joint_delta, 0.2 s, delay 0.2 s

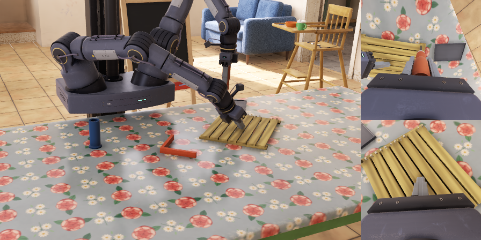R joints -37 94 14 41 12 41 105, 443 376 791, -15 63 -76, 97 24 1, 0. L joints -52 -16 -84 126 -42 52 39, 248 412 925, 0 -1 -100, -73 68 0, 34. Torso joints 508. Base. Camera 1851 -559 1446, -84 40 -36, 42 91 2

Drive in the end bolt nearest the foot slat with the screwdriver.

R499505497496498502502500 L494504489505493490504466 B500500500
